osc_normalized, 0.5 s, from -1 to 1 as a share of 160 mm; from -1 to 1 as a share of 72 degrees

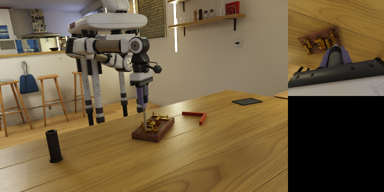R 704 -149 173, 0 0 -100, 51 -86 0, 31. Base. Camera 1426 -564 399, -84 49 -24, 52 85 -7

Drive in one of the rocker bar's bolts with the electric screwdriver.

[0.009, -0.001, -0.005, 0.000, 0.000, 0.000, 0.99, 0.000, 0.000, 0.000]
